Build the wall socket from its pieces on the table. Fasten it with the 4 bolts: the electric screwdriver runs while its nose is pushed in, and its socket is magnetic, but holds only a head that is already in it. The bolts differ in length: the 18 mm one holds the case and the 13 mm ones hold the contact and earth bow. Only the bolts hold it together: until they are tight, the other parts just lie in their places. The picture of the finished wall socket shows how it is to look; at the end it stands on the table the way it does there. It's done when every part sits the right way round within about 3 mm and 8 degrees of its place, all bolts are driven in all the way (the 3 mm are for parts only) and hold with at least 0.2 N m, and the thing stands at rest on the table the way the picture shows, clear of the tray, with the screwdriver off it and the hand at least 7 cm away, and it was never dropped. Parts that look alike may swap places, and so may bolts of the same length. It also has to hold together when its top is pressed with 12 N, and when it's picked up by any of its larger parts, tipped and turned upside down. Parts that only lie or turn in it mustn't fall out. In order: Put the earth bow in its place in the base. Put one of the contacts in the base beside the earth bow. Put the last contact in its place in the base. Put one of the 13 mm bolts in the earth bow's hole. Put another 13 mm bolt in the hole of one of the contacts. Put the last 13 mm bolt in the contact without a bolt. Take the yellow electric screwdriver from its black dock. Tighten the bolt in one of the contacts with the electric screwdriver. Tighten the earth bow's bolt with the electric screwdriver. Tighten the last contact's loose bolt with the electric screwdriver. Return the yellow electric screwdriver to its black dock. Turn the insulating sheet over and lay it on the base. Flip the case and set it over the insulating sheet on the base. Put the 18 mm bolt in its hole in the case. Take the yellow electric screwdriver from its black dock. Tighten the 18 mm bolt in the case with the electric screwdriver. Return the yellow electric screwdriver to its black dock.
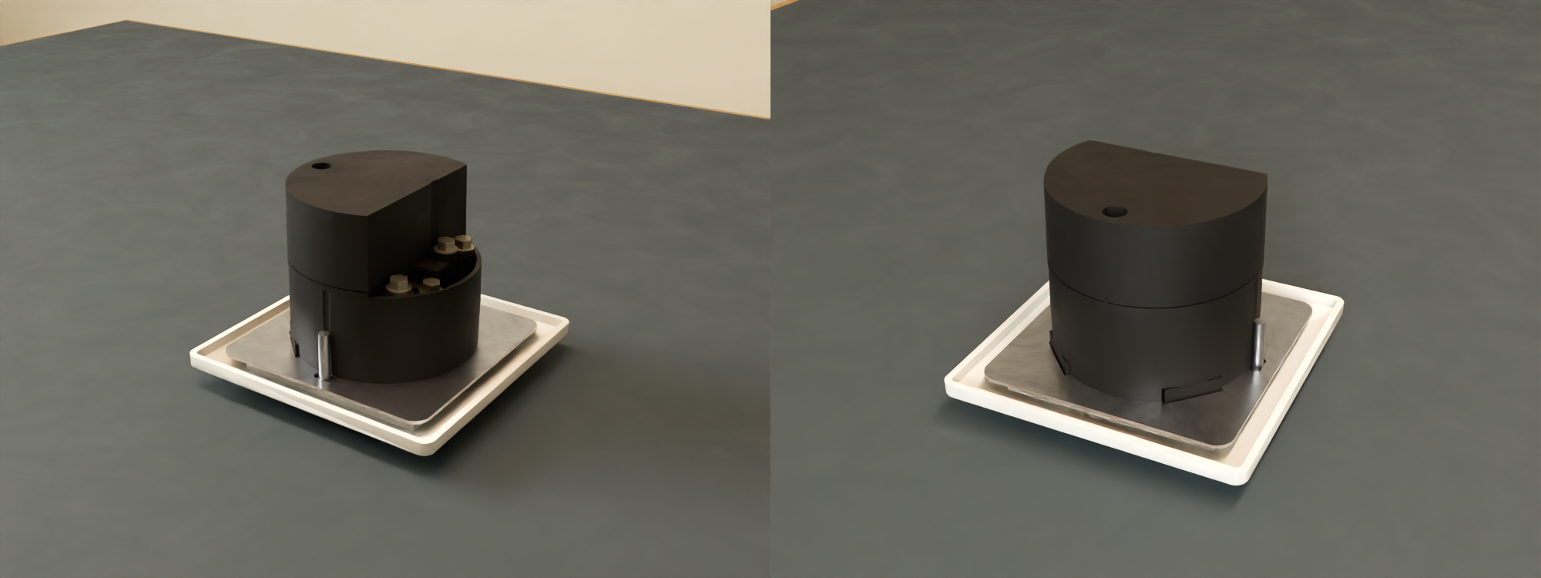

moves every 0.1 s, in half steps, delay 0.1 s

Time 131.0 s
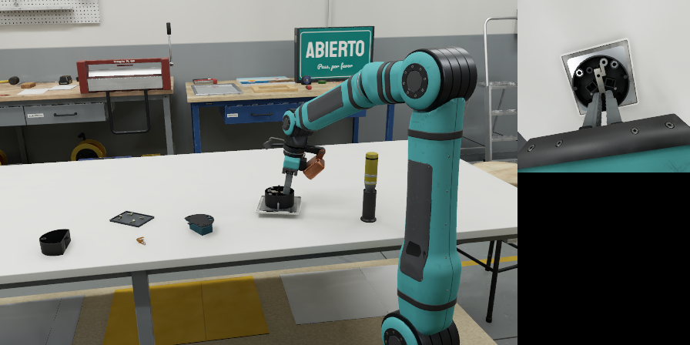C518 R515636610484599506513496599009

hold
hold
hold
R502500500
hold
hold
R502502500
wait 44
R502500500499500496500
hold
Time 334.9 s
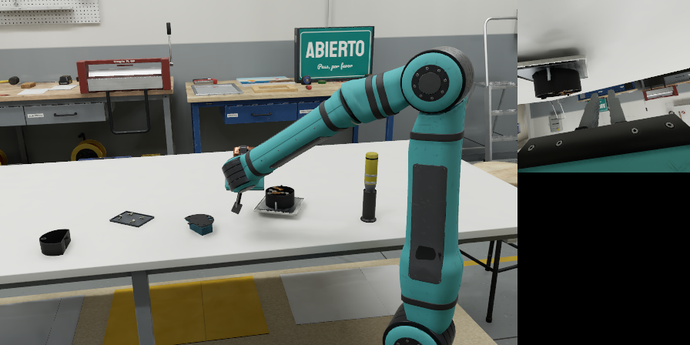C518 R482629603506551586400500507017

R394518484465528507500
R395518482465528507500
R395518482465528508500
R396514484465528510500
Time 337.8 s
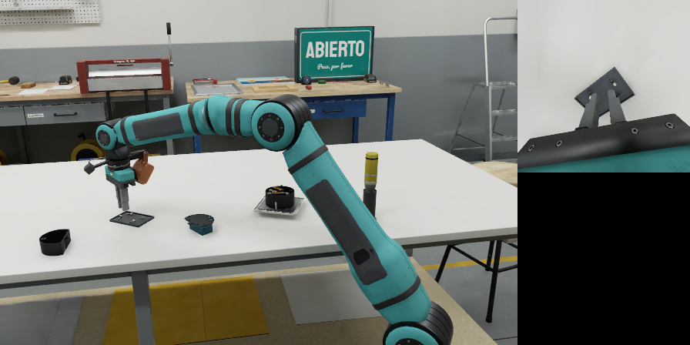C518 R389640593500600501437500578017

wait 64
R505498497502500501503
R513500493502504501500
R527504489500510503500
R544510484499516502496
R551512484499520502500
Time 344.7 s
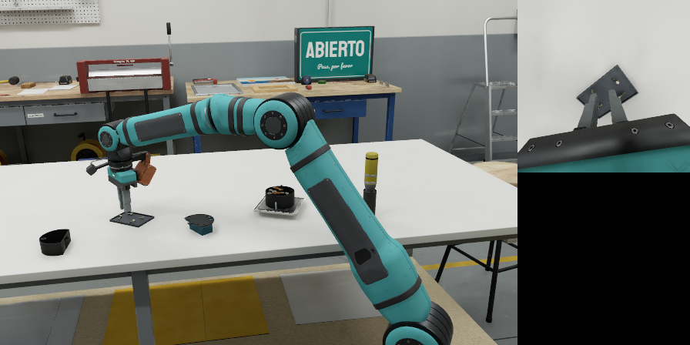C518 R391641592499600501439499579020

R546514484500518500500
R534512489500514500500
R520506494
hold
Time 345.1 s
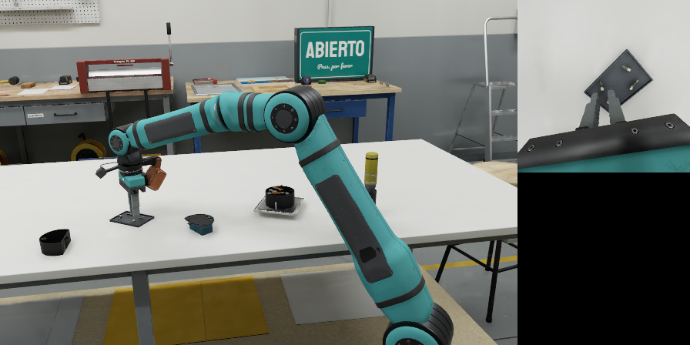C518 R398644590499600501447499585016

hold
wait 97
R503500499
R503504499
R503512499502498501500
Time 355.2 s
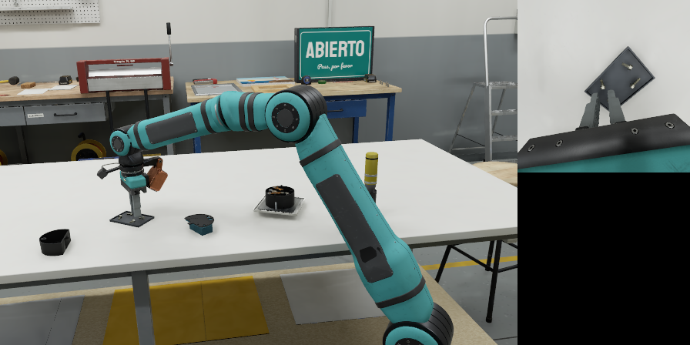C518 R399644590499600500448499585016

R503518499502496501500
R503520499
R503518499499496502500
R503512499
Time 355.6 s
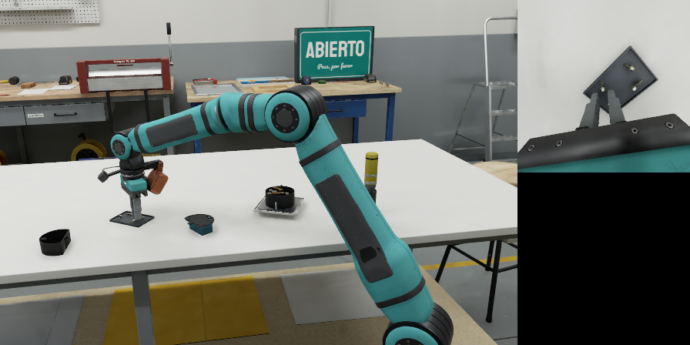C518 R399647590499600501447499585016

R501506498
R501502498
R501500498500500500497
hold
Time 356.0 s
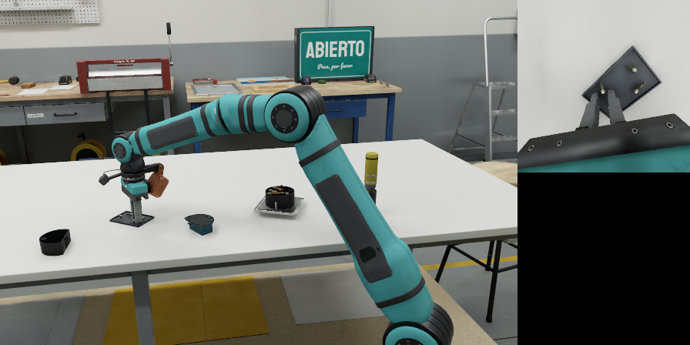C518 R399649590498600500446499584016

R503496499500500500497
hold
R501496498500500500497
hold
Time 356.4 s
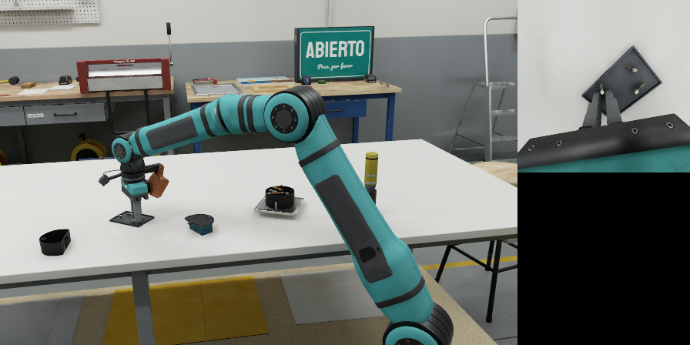C518 R399649590499600500446499584010

hold
R503492499
R503486499
R503472499
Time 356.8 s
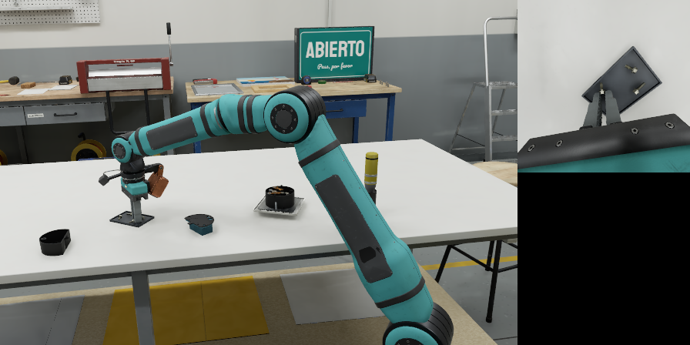C518 R399649590499600500446499584008

R501460498
R500456500
R500462500
R500472500
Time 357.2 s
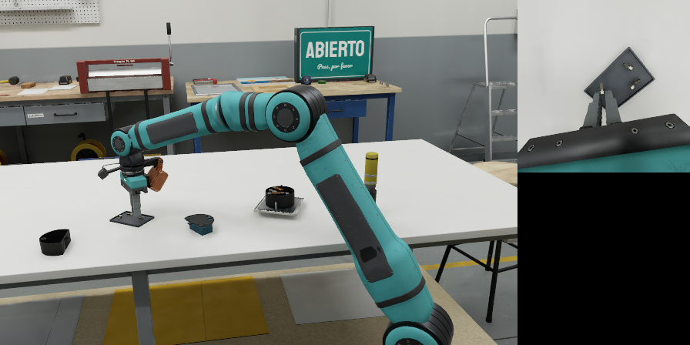C518 R399643590499600500446499584008

hold
R501492498
hold
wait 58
R513496501502500497500
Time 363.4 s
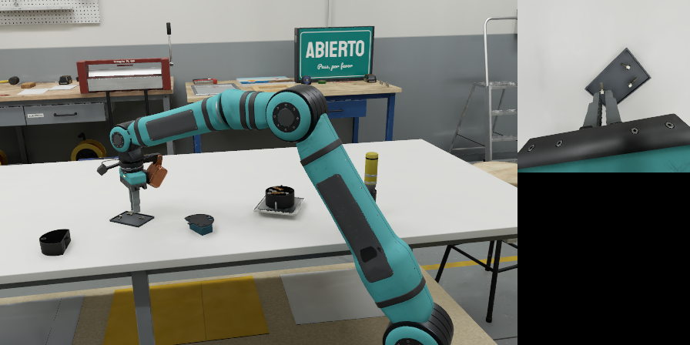C518 R399641590499600500446499584008

R527496506505500492500
R557494511511500483500
R585494516516500475500
R611488524519500467500
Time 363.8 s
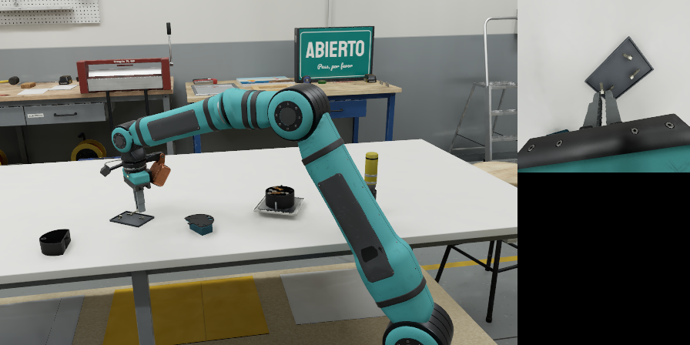C518 R404641591505600504446499584008

R624484530522502462500
R631480537523502460500
R634480539524500459500
R635480538524500458500
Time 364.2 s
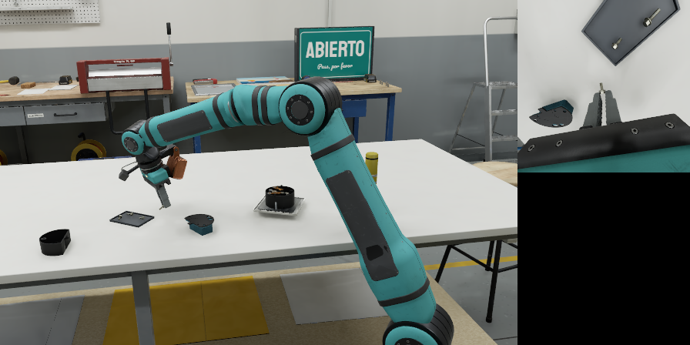C518 R424639597525596516446500584008

R636480536525500457500
R635478534525500457500
R633476532525500457500
R632474534524500458500
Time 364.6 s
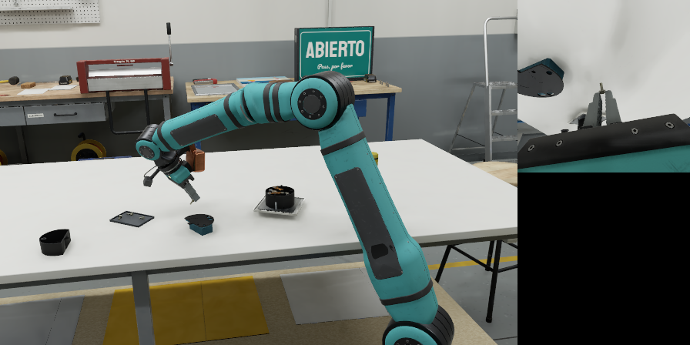C518 R449636603549582530446502584008

R630474538522500457500
R630474537522500457500
R631472535523500456500
R633470532525498457500
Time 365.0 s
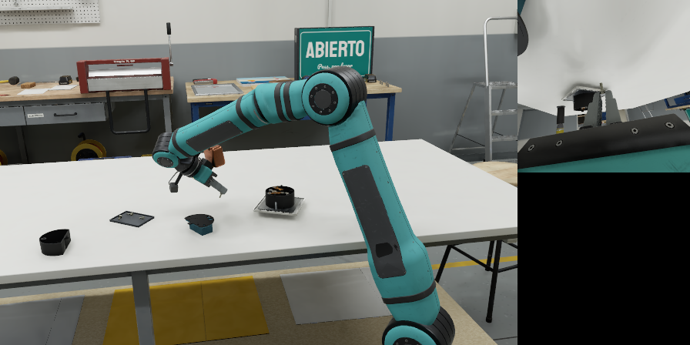C518 R468632609564566538447503584008

R634468532525498457500
R632472531524498458500
R627476528523498460500
R608482523519500467500
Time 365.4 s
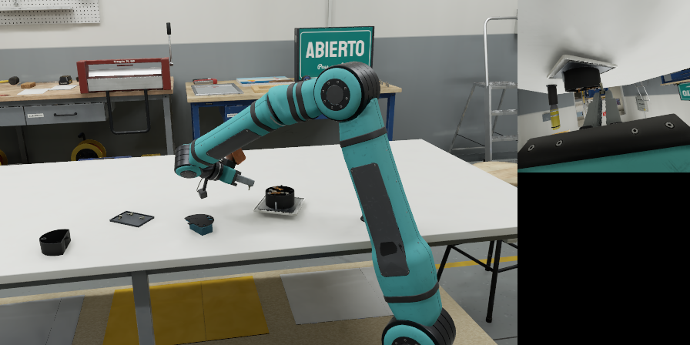C518 R490628614577543547447505584008

R583488519514500474500
R552494511508500484500
R527498505505500492500
R512502500
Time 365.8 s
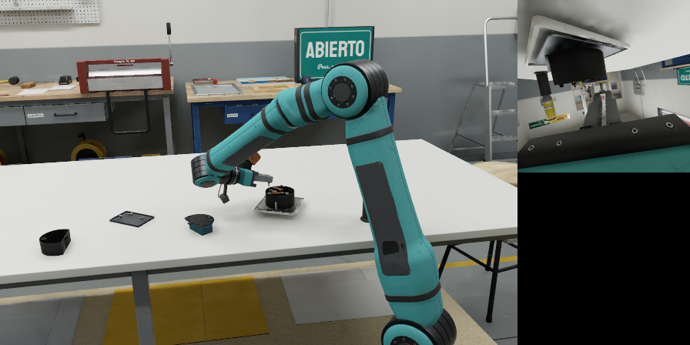C518 R503626618582528549447506585008

hold
R503502499
hold
hold
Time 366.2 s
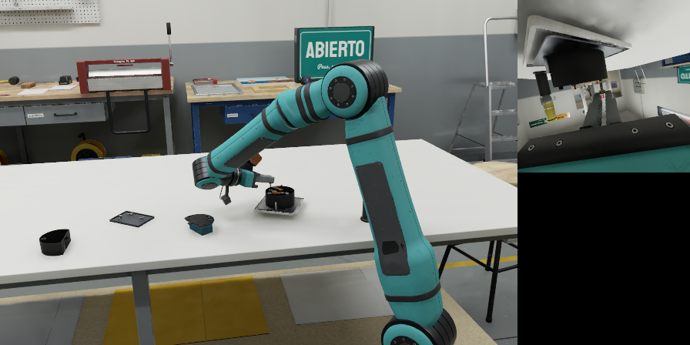C518 R504627618582527550447505585008

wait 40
R501502498498500499500
R501504498499500497500
R501506498
R501506498
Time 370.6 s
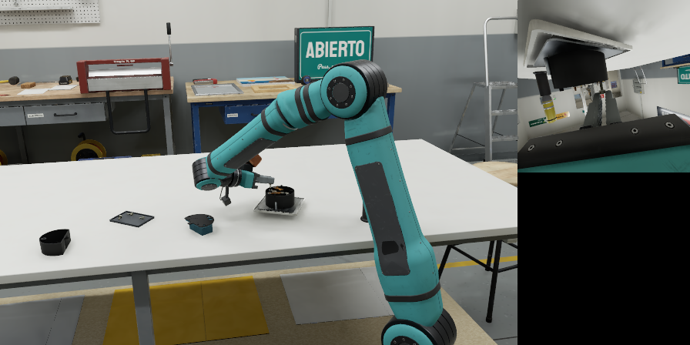C518 R504628618583527550447507585008

hold
R503504499
R503504499
R503504499
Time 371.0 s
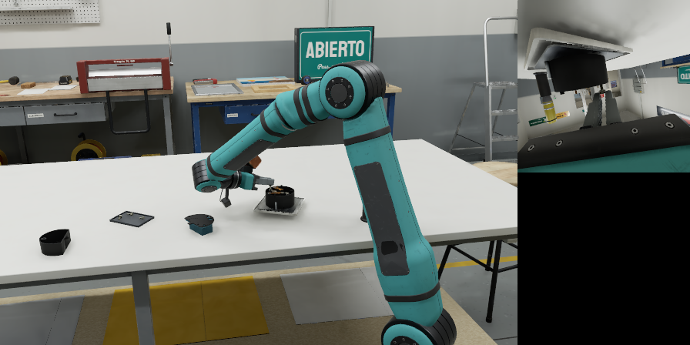C518 R504629618583526550447506585008

R503504499
R503504499
hold
R503502499
